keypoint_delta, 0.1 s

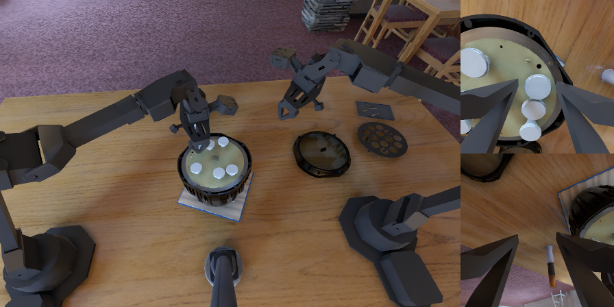R 153 405 438, -26 94 22, -63 1 -78, 45. L -92 474 377, 0 100 0, -33 0 94, 45. Head -6 54. Camera 659, 0 81 59, 100 0 0

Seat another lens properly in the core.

R500500500497500497503500503 L500489500
